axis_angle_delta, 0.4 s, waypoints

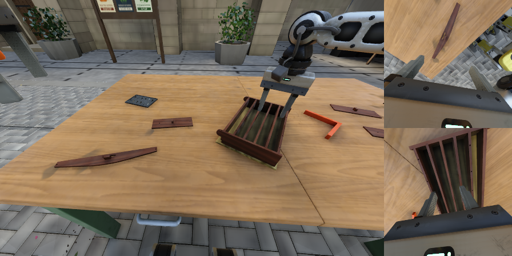R 494 -236 885, 0 0 -100, 52 85 0, 56. L 330 302 1032, 0 1 -100, -87 -50 0, 110. Base. Head 3 40. Camera 126 4 1112, 76 4 -65, 5 -100 0

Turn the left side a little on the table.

right position: -0.1 0.0 0.1; rotation: -0.08 -0.99 0.14 0.1
left position: -0.1 0.0 0.0; rotation: -0.06 -1.00 -0.07 0.1
base: 4.6 0.0 0.1
